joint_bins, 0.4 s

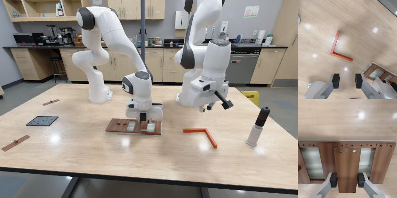R joints 44 28 5 125 2 29 47, 409 57 54, -7 0 -100, 0 100 0, 37. L joints 5 -8 -4 150 0 38 32, 490 350 200, 0 0 -100, 50 -87 0, 30. Camera 1050 144 532, -88 -8 -46, -9 100 -1

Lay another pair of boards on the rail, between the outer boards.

128 134 128 128 128 122 128 87 128 128 128 128 128 128 128 94
